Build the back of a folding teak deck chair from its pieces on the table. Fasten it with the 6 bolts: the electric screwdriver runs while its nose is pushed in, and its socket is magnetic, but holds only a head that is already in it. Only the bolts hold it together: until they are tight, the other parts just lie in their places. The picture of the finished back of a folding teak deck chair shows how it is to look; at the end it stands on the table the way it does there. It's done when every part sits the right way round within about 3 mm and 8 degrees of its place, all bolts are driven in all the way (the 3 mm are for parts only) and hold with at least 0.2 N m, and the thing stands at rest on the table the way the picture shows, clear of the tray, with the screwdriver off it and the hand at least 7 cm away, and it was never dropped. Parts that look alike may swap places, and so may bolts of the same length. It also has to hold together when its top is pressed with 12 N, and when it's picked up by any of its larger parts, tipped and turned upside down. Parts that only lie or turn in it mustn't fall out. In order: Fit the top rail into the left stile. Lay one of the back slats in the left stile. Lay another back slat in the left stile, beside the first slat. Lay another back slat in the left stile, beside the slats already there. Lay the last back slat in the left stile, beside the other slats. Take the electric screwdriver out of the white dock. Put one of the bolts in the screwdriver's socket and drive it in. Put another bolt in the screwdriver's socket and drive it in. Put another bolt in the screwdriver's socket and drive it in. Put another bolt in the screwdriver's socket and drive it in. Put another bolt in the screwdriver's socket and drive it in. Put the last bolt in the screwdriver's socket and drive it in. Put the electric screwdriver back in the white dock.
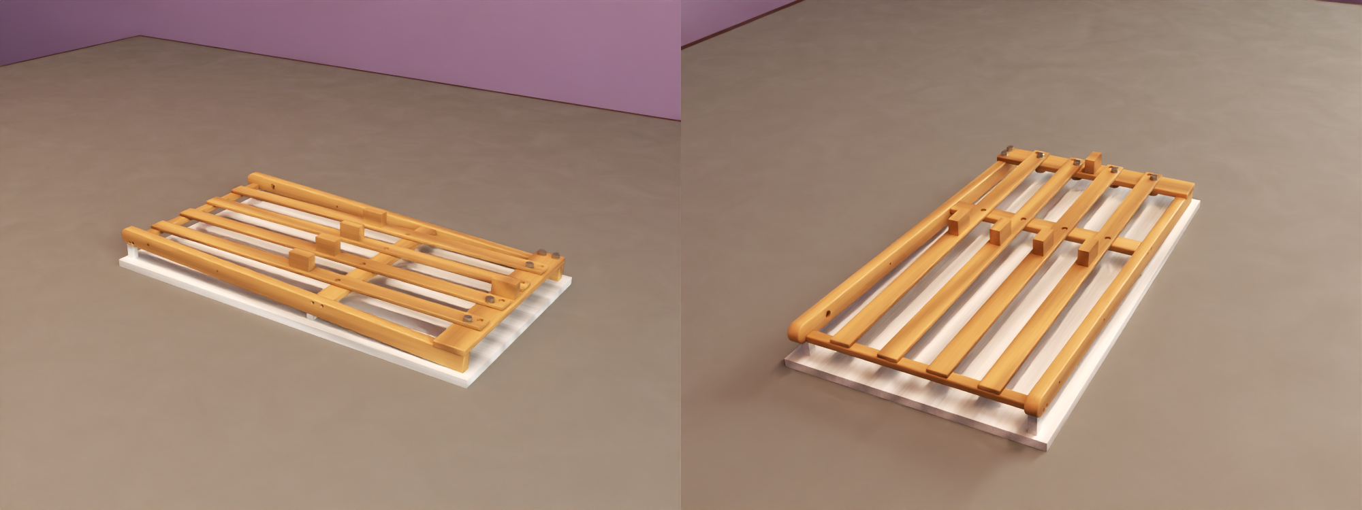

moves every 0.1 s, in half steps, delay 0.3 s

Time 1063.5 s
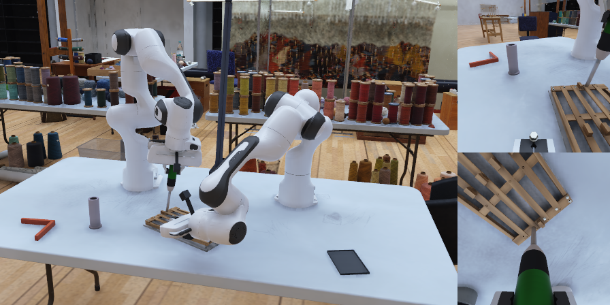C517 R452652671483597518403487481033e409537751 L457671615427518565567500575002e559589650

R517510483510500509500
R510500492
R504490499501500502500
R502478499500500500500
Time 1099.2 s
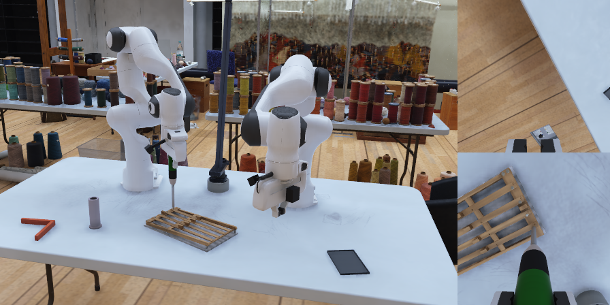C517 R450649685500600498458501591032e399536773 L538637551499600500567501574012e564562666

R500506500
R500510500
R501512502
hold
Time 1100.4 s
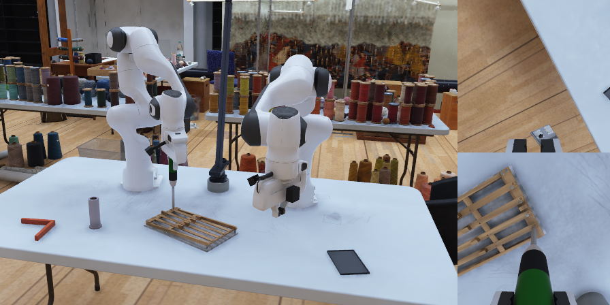C517 R450650685499600499458501591033e400536772 L538637551499600500567501574012e564562666

R501508502
hold
R498508501
R498508501
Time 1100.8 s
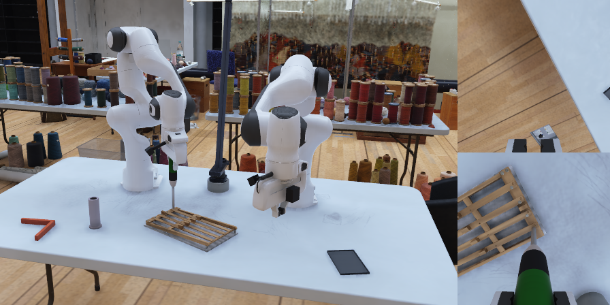C517 R450650685499600499458501591033e400536771 L538637551499600500567501574012e564562666

hold
hold
R498508501
hold
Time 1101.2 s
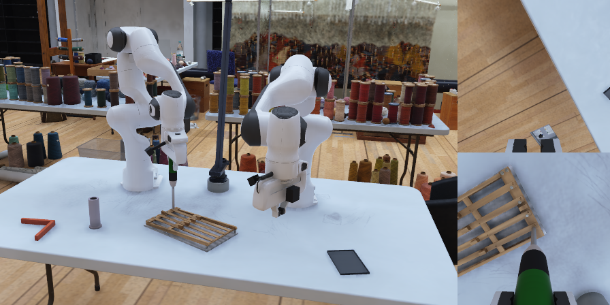C517 R450651685499600499458501591032e400536771 L538637551499600500567501574012e564562666

hold
hold
hold
hold
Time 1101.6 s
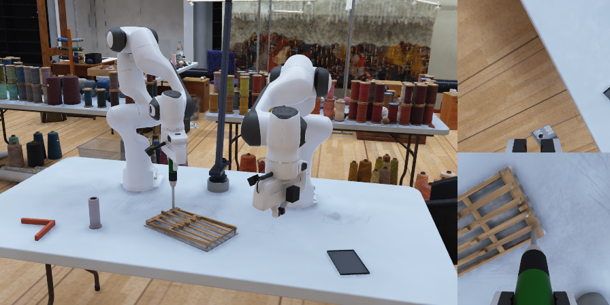C517 R450651685500600499458501591033e400536771 L538637551499600500567501574012e564562666

hold
R499508503
hold
hold
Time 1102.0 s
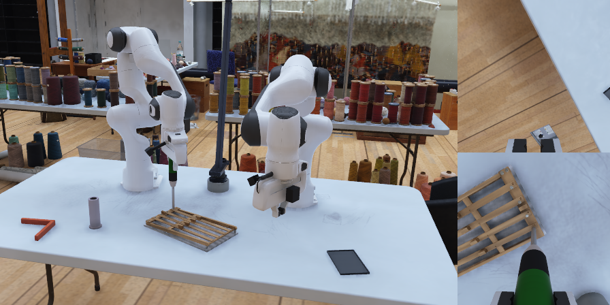C517 R450651685500600499458501591032e400536771 L538637551499600500567501574012e564562666

hold
hold
R500508500
hold
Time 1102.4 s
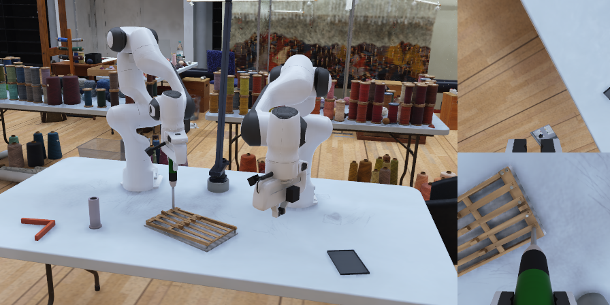C517 R450651685500600498458501591033e400536771 L538637551499600500567501574012e564562666

hold
R499508503
hold
hold
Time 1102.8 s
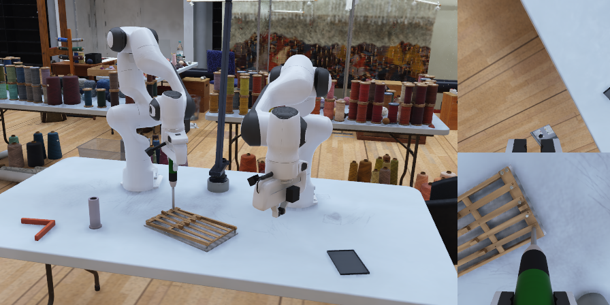C517 R450651685499600499458501591033e400536771 L538637551499600500567501574012e564562666

R500508500
hold
hold
hold
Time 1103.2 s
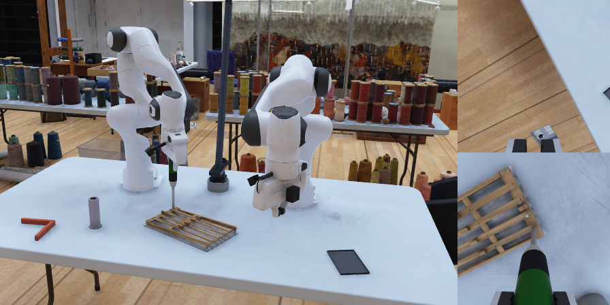C517 R450651685499600498458501591033e400536771 L538637551499600500567501574012e564562666

R498508501
hold
hold
hold
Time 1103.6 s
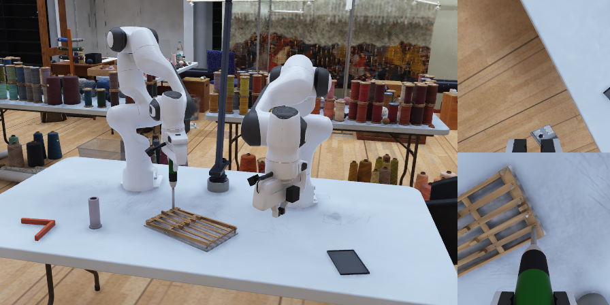C517 R450651685499600499458501591033e400536771 L538637551499600500567501574012e564562666

hold
hold
hold
R498508501
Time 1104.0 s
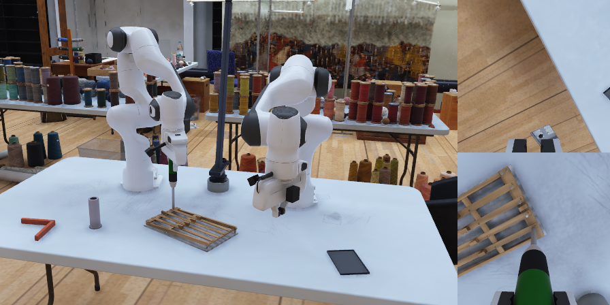C517 R450651685500600499458501591033e400536771 L538637551499600500567501574012e564562666

hold
hold
R500508500
hold
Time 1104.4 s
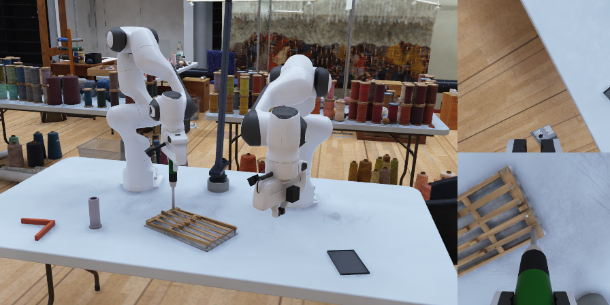C517 R450652685500600499458501591032e400536771 L538637551499600500567501574012e564562666

hold
hold
hold
hold
